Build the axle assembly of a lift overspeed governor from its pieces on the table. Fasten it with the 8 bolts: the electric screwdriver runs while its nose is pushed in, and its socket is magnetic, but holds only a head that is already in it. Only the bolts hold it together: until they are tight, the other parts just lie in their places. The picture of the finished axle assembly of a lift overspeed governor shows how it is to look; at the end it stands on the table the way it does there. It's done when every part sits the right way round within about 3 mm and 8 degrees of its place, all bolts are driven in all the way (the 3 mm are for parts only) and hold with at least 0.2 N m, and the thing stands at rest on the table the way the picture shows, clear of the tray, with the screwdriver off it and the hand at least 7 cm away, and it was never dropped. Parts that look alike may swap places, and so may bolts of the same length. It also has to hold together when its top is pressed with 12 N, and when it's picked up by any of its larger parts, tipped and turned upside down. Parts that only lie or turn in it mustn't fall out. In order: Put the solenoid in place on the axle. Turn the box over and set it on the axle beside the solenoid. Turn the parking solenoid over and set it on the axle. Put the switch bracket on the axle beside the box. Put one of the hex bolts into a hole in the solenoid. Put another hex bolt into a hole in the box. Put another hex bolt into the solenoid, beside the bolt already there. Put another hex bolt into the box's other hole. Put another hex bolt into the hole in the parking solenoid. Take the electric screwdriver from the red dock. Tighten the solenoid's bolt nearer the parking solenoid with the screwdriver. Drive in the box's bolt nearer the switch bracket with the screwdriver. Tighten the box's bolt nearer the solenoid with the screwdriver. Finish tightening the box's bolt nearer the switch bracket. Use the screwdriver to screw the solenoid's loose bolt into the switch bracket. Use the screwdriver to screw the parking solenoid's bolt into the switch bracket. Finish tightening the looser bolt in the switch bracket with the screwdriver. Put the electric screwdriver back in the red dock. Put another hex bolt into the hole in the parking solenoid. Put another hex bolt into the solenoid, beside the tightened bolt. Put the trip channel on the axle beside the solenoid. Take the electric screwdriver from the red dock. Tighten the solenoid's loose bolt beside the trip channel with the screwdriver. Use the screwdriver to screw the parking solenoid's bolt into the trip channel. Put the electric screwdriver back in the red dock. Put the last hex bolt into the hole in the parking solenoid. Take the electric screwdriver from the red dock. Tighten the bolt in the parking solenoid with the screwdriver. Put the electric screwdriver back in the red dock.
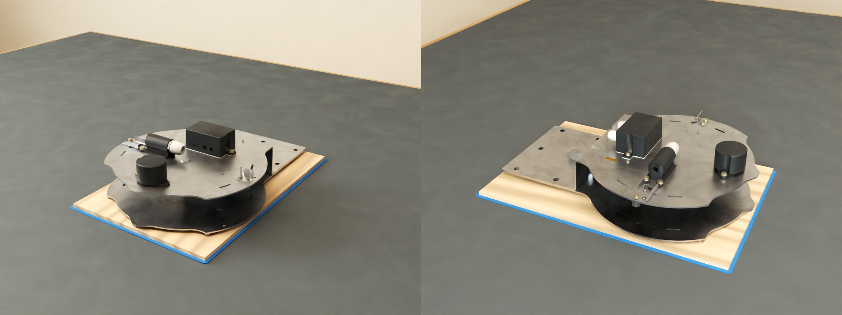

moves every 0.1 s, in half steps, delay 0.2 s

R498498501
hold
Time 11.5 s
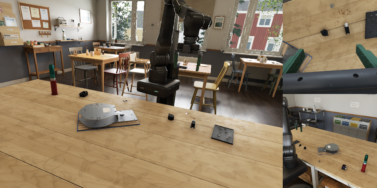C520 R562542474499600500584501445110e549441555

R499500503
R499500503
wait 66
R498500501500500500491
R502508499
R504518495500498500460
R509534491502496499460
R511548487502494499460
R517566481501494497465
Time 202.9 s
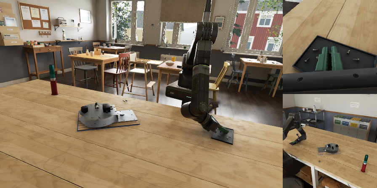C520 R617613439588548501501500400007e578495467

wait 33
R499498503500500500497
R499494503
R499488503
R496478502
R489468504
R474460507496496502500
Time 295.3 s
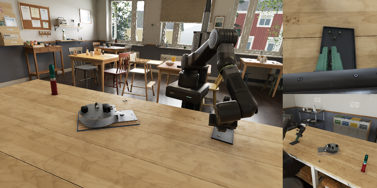C520 R602604436534568565592488464006e598501463

R405484527470500482500
R403482526469500485500
R402484529469498485500
R400486530468498488500
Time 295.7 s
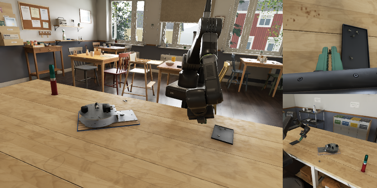C520 R583601441546574550589467468006e582490469

R400486530467498491500
R401486527467498493500
R403486526468498495500
R403486526469498497500
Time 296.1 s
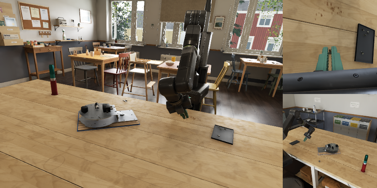C520 R561598447552579532585452479006e566482478

R403488526468498499500
R403490526469496501500
R401490527468496504500
R398490526468496508500
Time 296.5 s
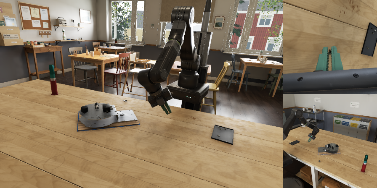C520 R540596452554583513584446492006e553477488

R399492528469496510500
R400494525472496511500
R398494526473496513500
R399494528474496514500
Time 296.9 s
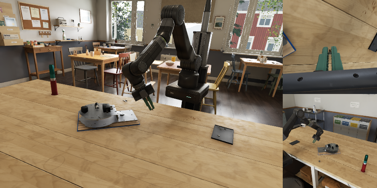C520 R518594458550587494587451507006e542475498

R397492529473496517500
R397492529474496519500
R397494529477496520500
R398496526479496521500
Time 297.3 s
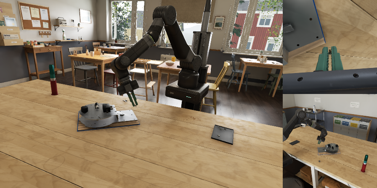C520 R495593463541589478591463519006e532475507

R398496526481496524500
R399494528482494526500
R410498527484496525500
R420504521486496524500
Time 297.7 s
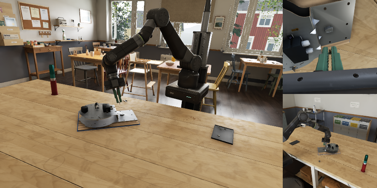C520 R473592469527590465595481527006e524477515

R441510512492498518500
R461514508497500511500
R480516502498500505500
R495516498
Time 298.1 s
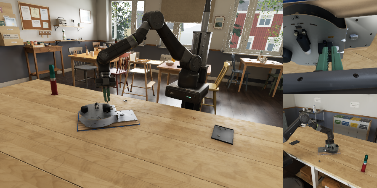C520 R457594473516590458595497530006e518481520

R500512496
R503508496
R504502498
hold
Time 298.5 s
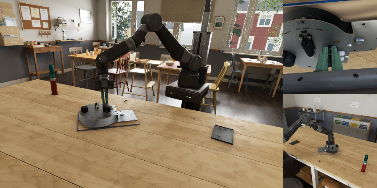C520 R455597473514590458595499530006e516484519

hold
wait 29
R504500500
R504504500
R504506498
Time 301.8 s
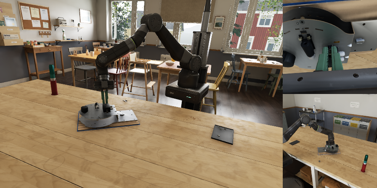C520 R455597472514590458595499530006e516484519

R504508498
R502506499
R503502501
R503500501
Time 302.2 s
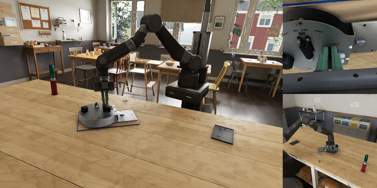C520 R456599472514590458595499530006e515485518

hold
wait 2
R501500502
hold
hold
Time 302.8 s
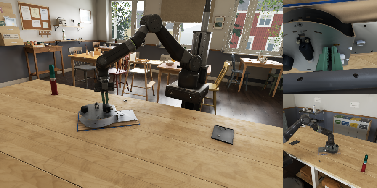C520 R456600472514590458595499530006e515485518

R502498499
hold
hold
R503500501
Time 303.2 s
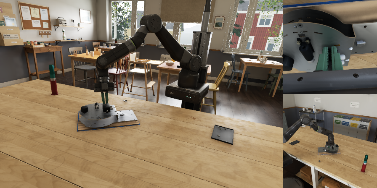C520 R455600472514590458595499530006e515486518

hold
R504500500
R504500500
R503500501
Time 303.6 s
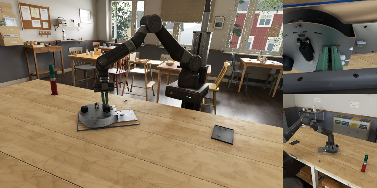C520 R455600472514590458595499530006e515486518

hold
hold
hold
hold
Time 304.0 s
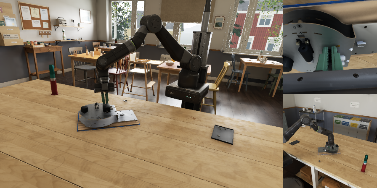C520 R456601472514590458595499530006e515486518

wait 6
R503498501500500500504
hold
hold
hold
hold
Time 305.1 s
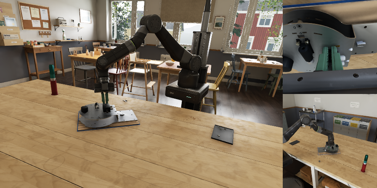C520 R456601472514590458595499530006e515486518

hold
hold
hold
hold
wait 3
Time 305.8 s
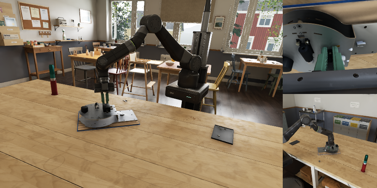C520 R456601472514590458595499530010e515486518

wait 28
R503492501
R502486504
R505478504
R510470506
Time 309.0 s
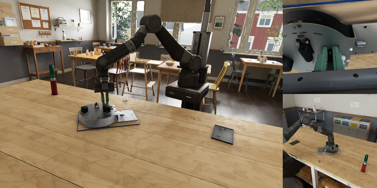C520 R456600472514590458595499530010e515486518

R523462504503500501500
R538460498506498503500
R558464489513498507500
R574470482520498507500
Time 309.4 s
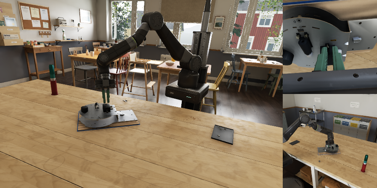C520 R458595473514590459595499530010e518481519

R589476476523498508500
R597484474525498509500
R601490472526496511500
R603494471525496512504
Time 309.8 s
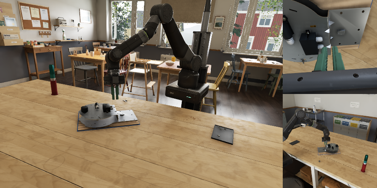C520 R472588469510595470595500532010e531470515

R603496471524496510500
R601498472525498509500
R601500472525498509497
R601502472524498510500
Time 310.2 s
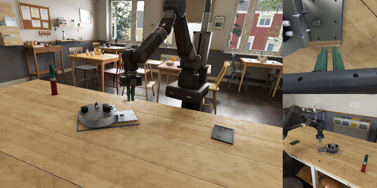C520 R494587463503599489594501534015e547464508

R599502473524496510500
R597504474524496510500
R597506474524498510500
R596508472524498510500
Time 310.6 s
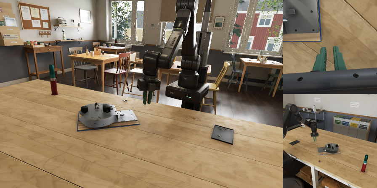C520 R515587457495600507593502536012e562462500

R598508471524498510500
R601510472524498507500
R601510472524498507504
R599512473524498510500
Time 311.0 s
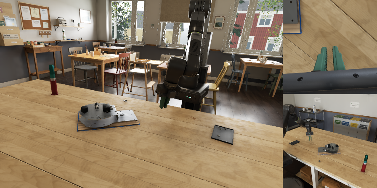C520 R536589450487596525592503538012e575465491

R597512474524498510500
R597514474523498508500
R596516475523498508500
R596518475523498508497
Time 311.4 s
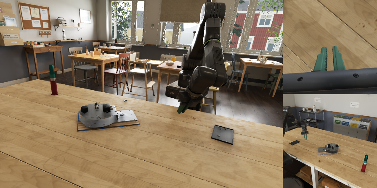C520 R558591444479589541592503540013e589473481

R596522475524498507500
R596524475525496509500
R592528477524496510500
R584532479521498509500
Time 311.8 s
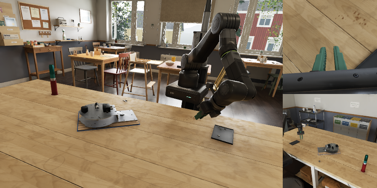C520 R579595438473579556591501542016e604486472

R570536482517500506500
R553540484514500504500
R535538490
R522532495503500501500
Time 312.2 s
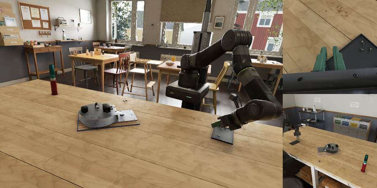C520 R597602432467566567590501544013e617504464

R511520499
R504514503
hold
hold
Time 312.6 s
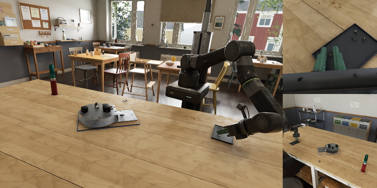C520 R603609430466563569590500544013e620514462

hold
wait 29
R499502503
R499504503
R499508503
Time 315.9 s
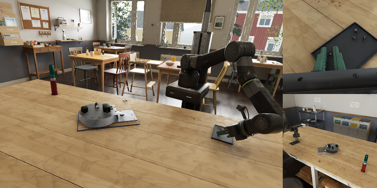C520 R603610431466564569590500544013e620514462

R497510504499502498500
R497508504
R496504502
hold
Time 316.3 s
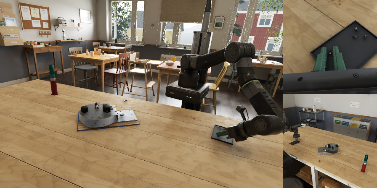C520 R603612431467564569590500544013e620515461

hold
R501498502498500501497
hold
hold
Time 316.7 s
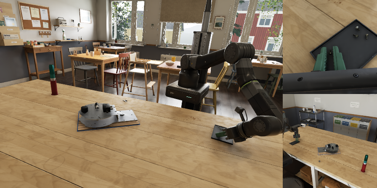C520 R602613431467564569590500543013e620516461

hold
R499498503500500500497
hold
hold
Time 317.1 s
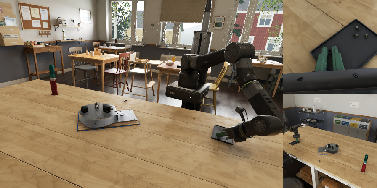C520 R602613431467564569590500543007e620515461

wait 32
R499498503500500500497
R499494503
R499488503
R495478503
R489468504
R474460507497500499500
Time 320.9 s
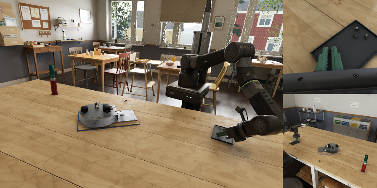C520 R602612431467564569590500543007e620515461

R460456511494500497500
R441456514488502495500
R426460518483502494500
R413466520480502493500
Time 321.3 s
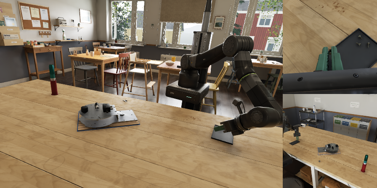C520 R597604432467566568590500543006e616506463

R407470522480502493500
R402474522480502493500
R400478521479500491500
R400480521477502492500
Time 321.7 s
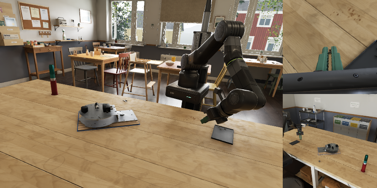C520 R579597436472576559591501541006e604490469

R400480521478502494500
R401482523480502493500
R401484523480502493500
R400486521478502494500
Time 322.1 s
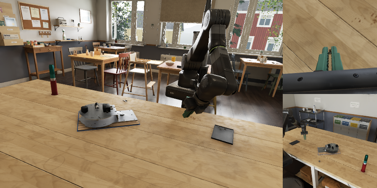C520 R558593440478586546592502540006e590478477

R400488521478502494500
R398488522477502492500
R398488522479502491500
R398488522480502493500
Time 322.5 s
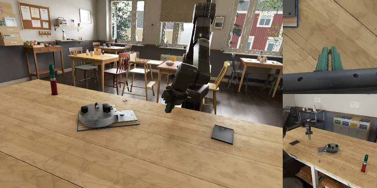C520 R536591444484593533592502538006e576472484

R400492521478502494500
R400492521478502494500
R400492521478502494500
R399492519479502491500
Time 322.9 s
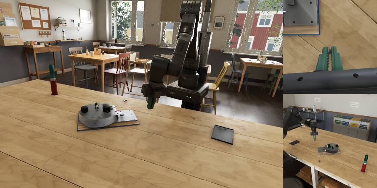C520 R514589449491598518593502536006e562469492

R399494519479502491500
R400496521478502494500
R400498521478502494500
R400498521478502494500
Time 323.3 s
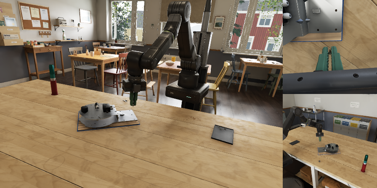C520 R492588453498600502594501534006e548470499

R397500520478502494500
R399500519480502493500
R400502518479502491500
R402504517477502492500
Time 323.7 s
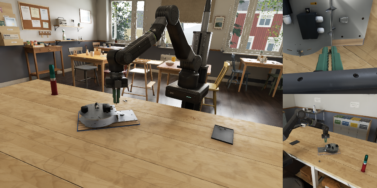C520 R470588457503599486594502533006e534476505

R401508520477502492500
R406512520478504494500
R411516517480504493500
R429518512483502494500
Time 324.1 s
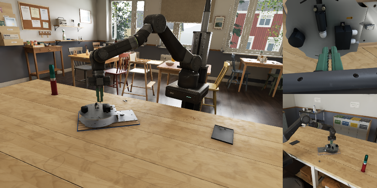C520 R448589461509595471595500531006e518488510

R445522508486500496500
R464522501
R478520501497502499500
R492514498498502501500
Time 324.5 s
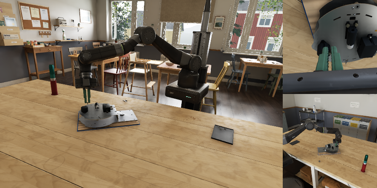C520 R431593463513590459595500530006e506503515

R501508497
R504502495
hold
hold
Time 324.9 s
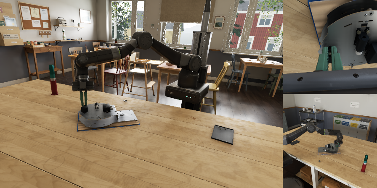C520 R428597463513590458596500529006e504509515

hold
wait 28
R504500500
R505502497
R505506497
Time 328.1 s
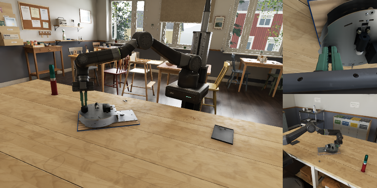C520 R428597463513590458596500529006e504509515

R505508497
R504506498
R504504498
hold
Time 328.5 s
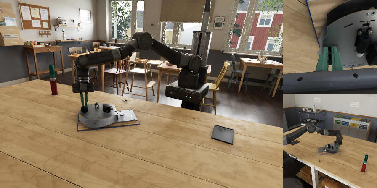C520 R429599462513590458596500529006e504510514

hold
hold
R504498503
hold
R501500502
